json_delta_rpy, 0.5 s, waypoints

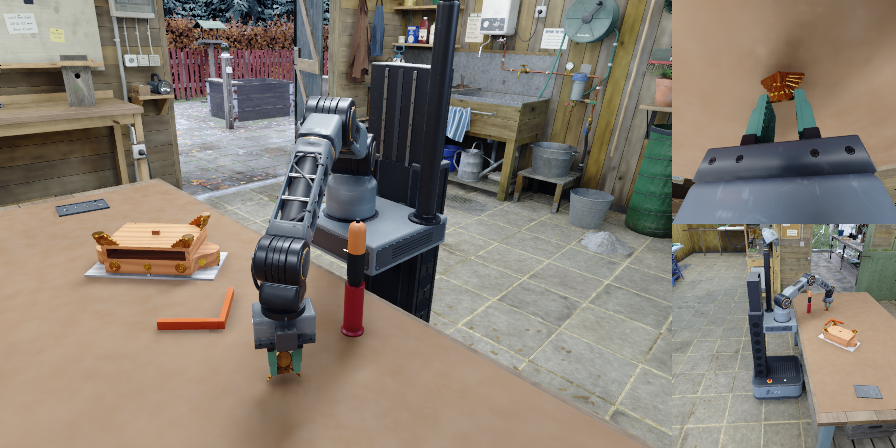R 545 331 52, -1 -1 -100, -86 52 0, 27. Base. Camera 903 812 549, -64 -66 -39, -73 69 3

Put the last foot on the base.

{"arm": {"position": {"x": -29.3, "y": -32.3, "z": 71.4}, "rotation": {"roll": -3.2, "pitch": -2.2, "yaw": 30.6}, "grip": 0.19}, "base": {"forward": 0.1, "left": 0.0, "turn_left": 0.0}}
